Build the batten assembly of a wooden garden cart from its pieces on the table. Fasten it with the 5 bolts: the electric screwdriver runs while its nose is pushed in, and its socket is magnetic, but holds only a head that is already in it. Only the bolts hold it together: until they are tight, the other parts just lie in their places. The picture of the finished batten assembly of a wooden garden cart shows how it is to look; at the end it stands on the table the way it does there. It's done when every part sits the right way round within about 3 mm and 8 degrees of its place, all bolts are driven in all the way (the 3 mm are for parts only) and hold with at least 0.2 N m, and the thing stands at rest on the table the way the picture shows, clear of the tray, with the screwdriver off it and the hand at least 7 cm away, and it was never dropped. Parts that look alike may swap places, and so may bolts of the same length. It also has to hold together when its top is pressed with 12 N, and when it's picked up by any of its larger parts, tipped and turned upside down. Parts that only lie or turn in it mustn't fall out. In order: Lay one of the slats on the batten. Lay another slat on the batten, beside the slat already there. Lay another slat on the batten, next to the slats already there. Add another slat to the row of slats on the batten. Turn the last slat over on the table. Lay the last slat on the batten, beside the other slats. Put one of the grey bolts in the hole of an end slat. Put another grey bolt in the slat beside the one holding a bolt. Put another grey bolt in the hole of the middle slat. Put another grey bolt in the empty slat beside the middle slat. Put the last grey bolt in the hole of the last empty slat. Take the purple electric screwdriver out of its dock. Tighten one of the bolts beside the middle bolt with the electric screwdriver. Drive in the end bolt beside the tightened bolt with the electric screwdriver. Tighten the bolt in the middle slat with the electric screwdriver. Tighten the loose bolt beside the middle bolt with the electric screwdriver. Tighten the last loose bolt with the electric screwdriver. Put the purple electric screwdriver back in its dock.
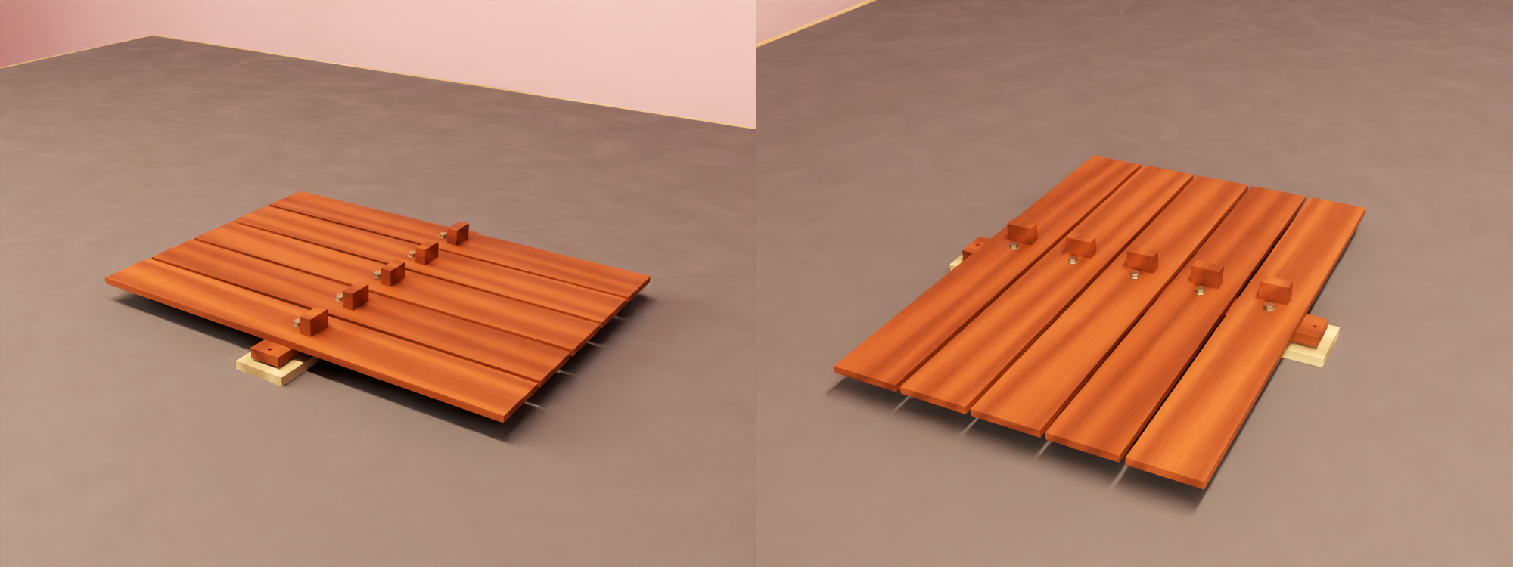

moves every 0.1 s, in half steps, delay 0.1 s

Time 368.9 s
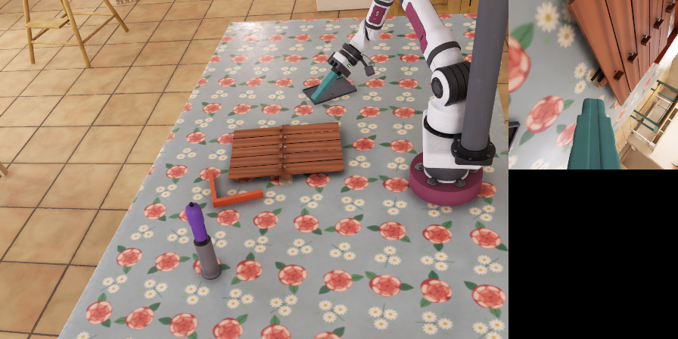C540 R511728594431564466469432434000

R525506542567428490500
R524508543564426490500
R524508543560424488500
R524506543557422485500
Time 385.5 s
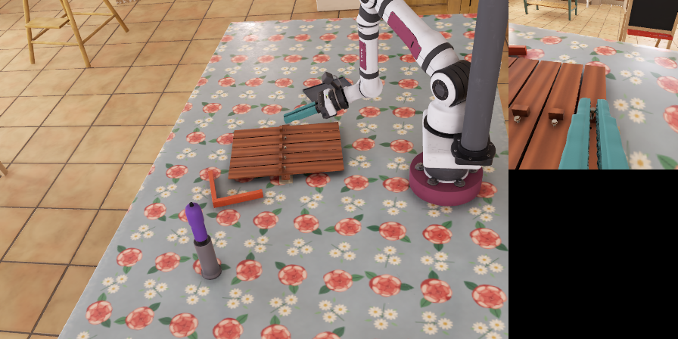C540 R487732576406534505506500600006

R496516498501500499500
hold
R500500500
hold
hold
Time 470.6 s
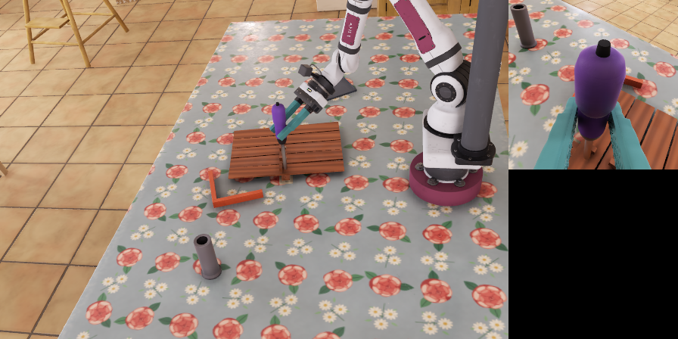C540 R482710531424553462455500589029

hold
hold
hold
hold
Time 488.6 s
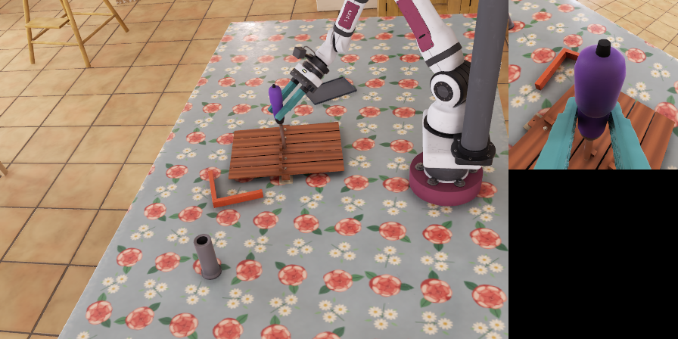C540 R481708550427559465455496589029

R505506506496500504500
R511506512487500509500
R509508510
R501508504
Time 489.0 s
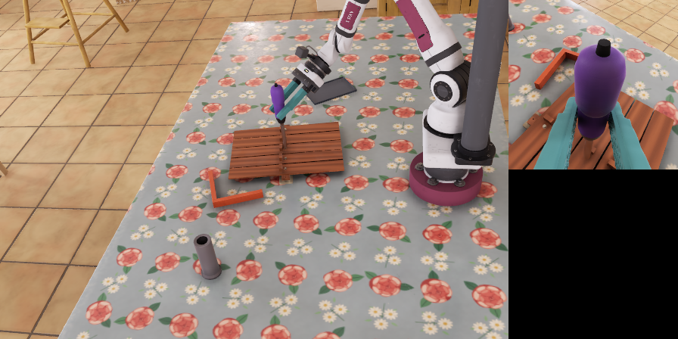C540 R483709552425554463455499589029

R500510500500500500500
R500508500
R500508500
R499508499
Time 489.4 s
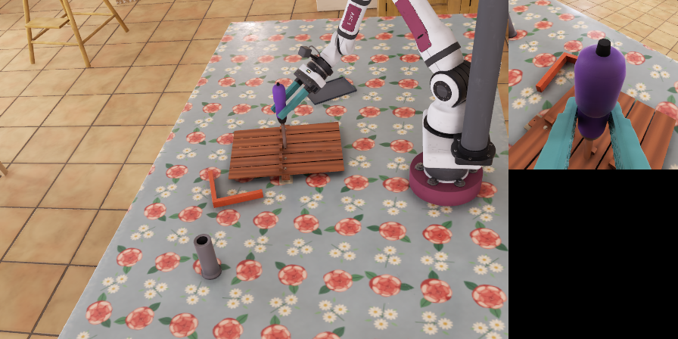C540 R483709553424553462455500589029

hold
R499510499
hold
hold
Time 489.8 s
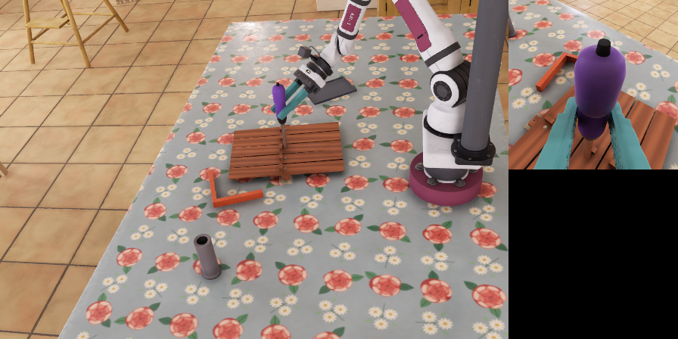C540 R483709553424553462455500589029

R499510499
R499512499
hold
hold
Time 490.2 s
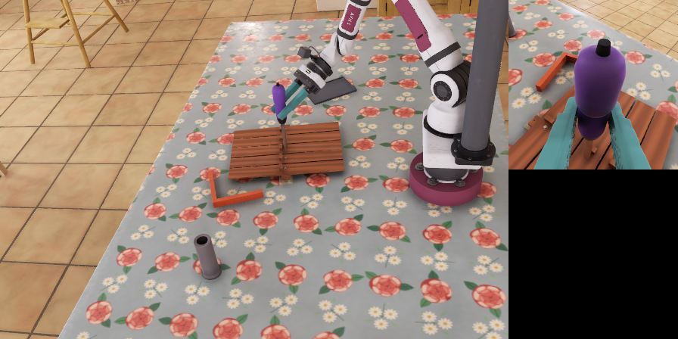C540 R483710553424553462455500589029

R499512499
hold
R500512497
hold
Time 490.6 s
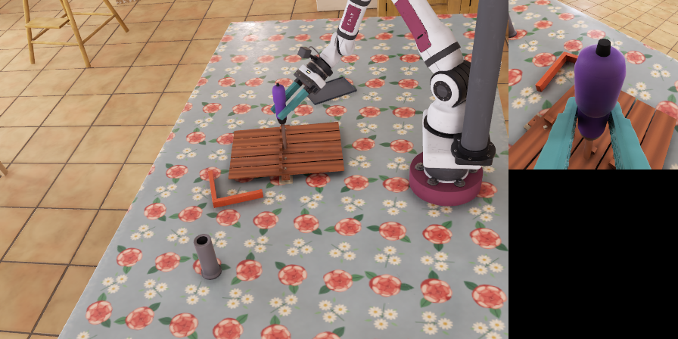C540 R483710553424553462455500589029

R499514499
hold
hold
hold
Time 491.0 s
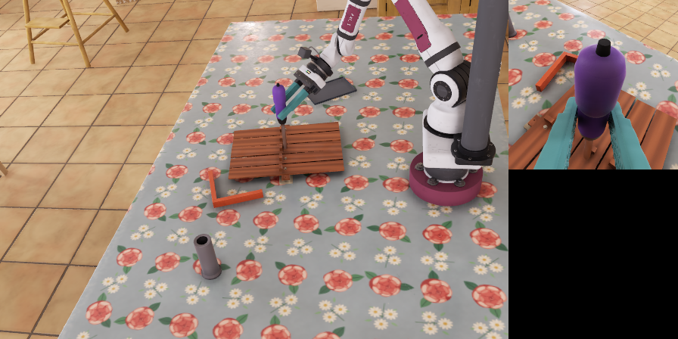C540 R483710553424553462455500589029

hold
hold
hold
hold
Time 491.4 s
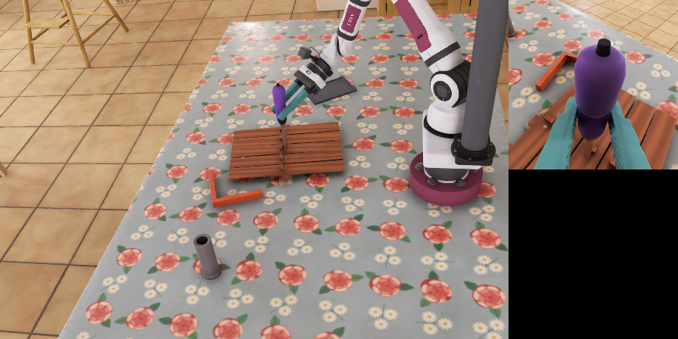C540 R483710553424553462455500589029

hold
hold
hold
hold
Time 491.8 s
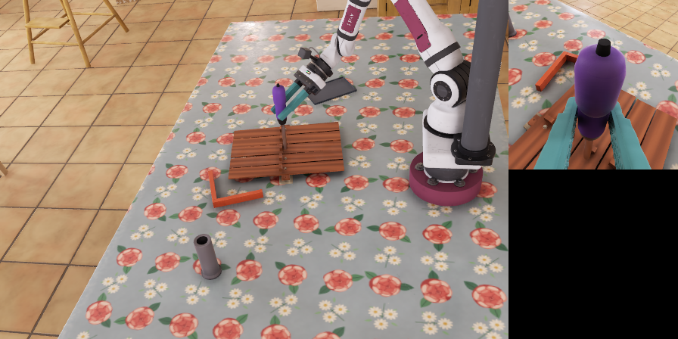C540 R483710553424553462455500589029

hold
hold
hold
hold
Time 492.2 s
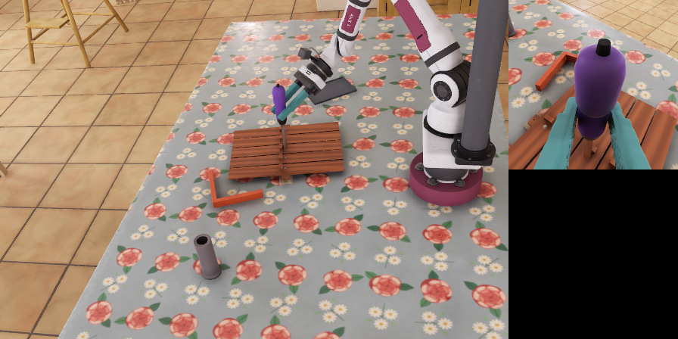C540 R483710553424553462455500589029

hold
hold
hold
hold
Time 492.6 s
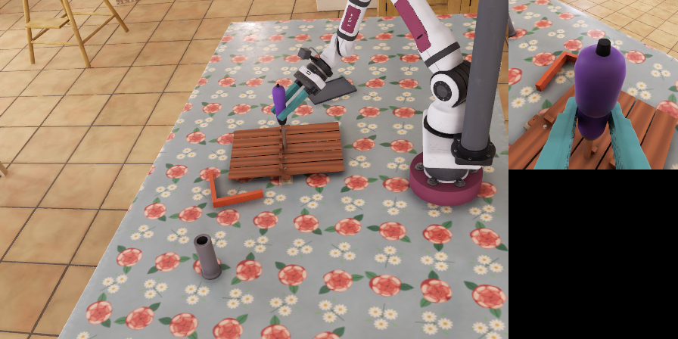C540 R483710553424553462455500589029

hold
hold
hold
hold
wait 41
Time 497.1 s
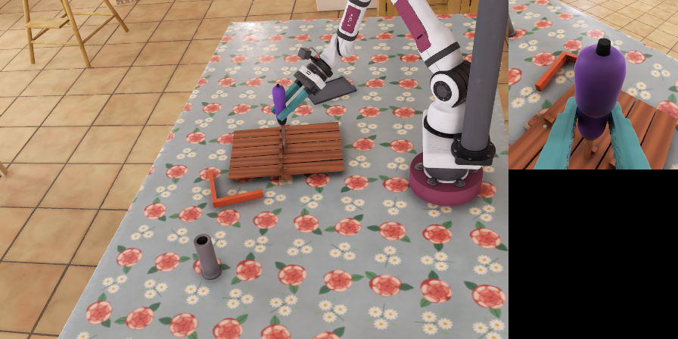C540 R483710553424553462455500589029

hold
hold
hold
hold
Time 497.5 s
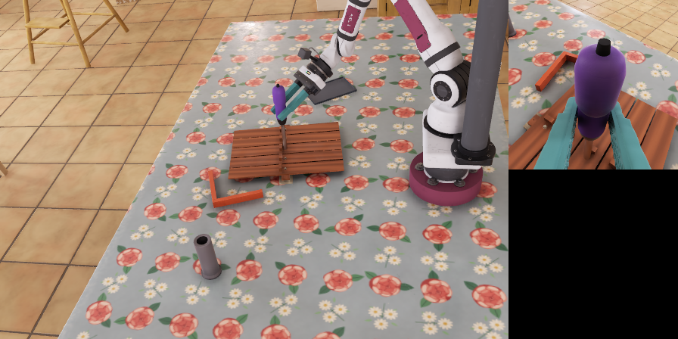C540 R483710553424553462455500589029

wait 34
R501504504497500500500
R502496511490500501500
R502496526477502502500
R502502541466502501500
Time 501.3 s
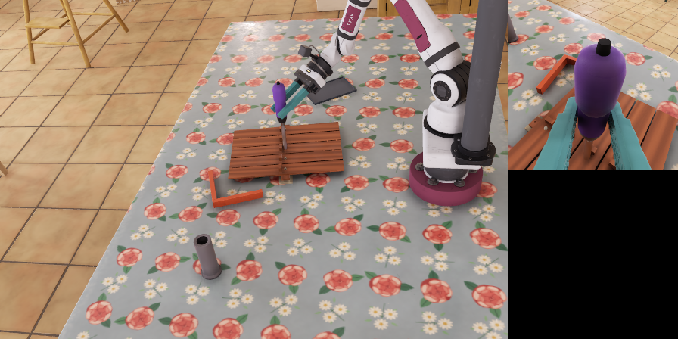C540 R483709555424549457455507589029

R501508551456502502500
R502512552455502501500
R502514544463502501500
R500512533475500499500
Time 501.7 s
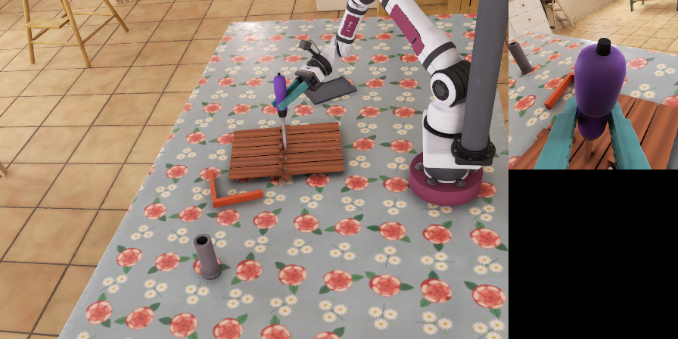C540 R483711565423532444454534582029

R499500520487500498500
R500484511499502499500
R501474501511502500500
R502476493521502499500
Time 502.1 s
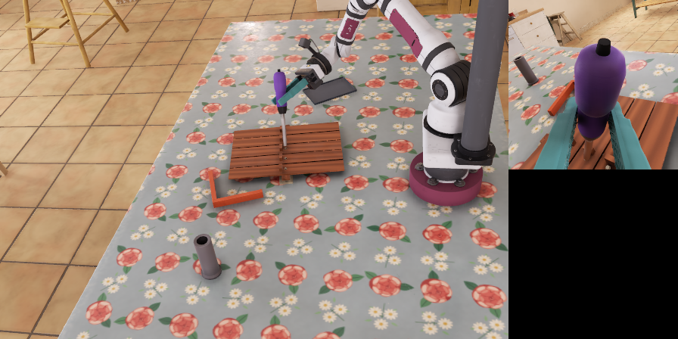C540 R483709567423531444455537581029

R501480483533502500500
R500482476540500499500
R498486474541498498500
R498492477538498497500
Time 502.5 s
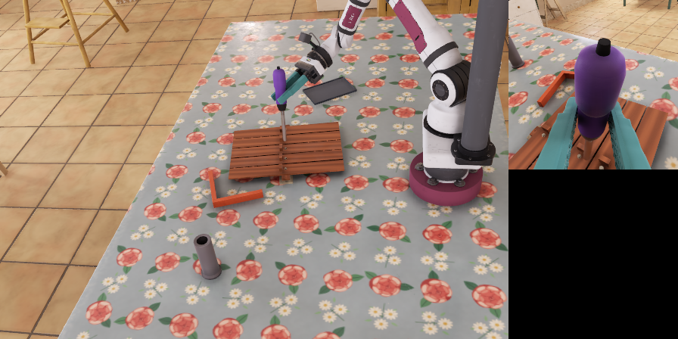C540 R483706563423545454456515589029

R499496482531498498500
R501496486521498499500
R500498492513498499500
hold
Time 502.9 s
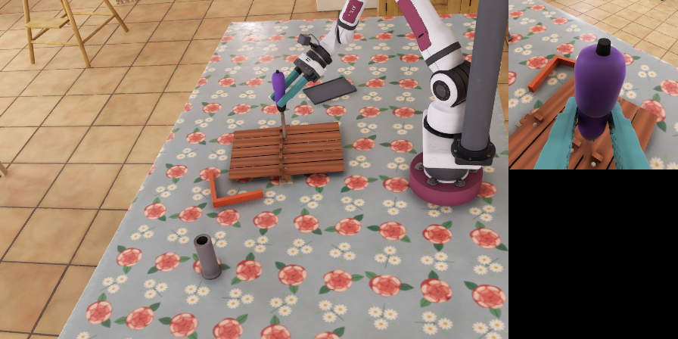C540 R483705560424553462455500589029

hold
hold
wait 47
R500500506
R501500513
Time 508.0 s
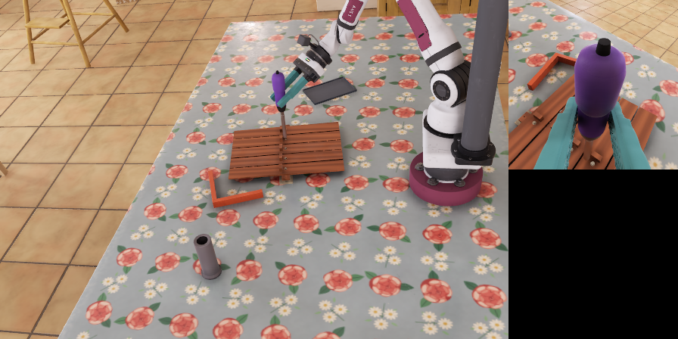C540 R483705561424553462455499589029

R501500516
R501502513
R500506508
R500508503
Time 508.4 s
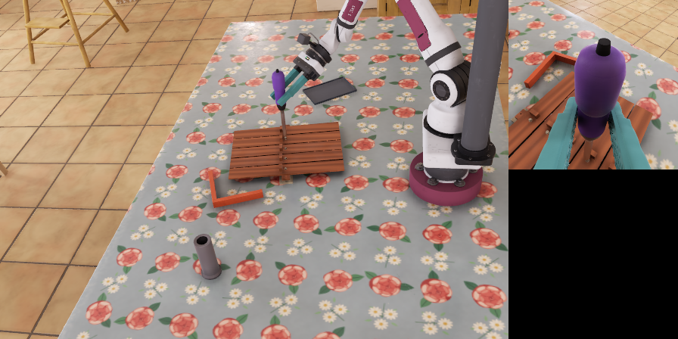C540 R483706563424553462455500589029

R500510500
R500510500
R500510500
R500510500
